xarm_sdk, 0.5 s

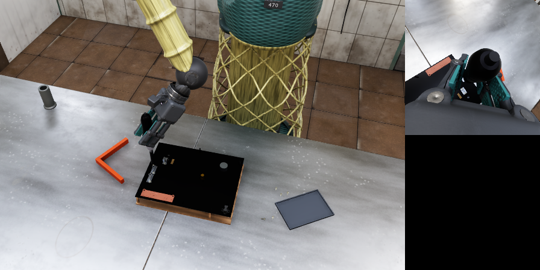R 669 -340 945, 35 -54 -77, -85 -53 -1, 29. Base. Camera 1410 -82 1762, -68 -9 -73, -13 99 0
arm.set_servo_cartesian([669.3, -340.2, 945.5, -179.1, -39.8, -58.8])
arm.set_gripper_position(220)
base.move(0.0, 0.0, 0.0)

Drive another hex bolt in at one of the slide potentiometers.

arm.set_servo_cartesian([670.0, -339.9, 942.0, -179.1, -39.9, -58.8])
arm.set_gripper_position(0)
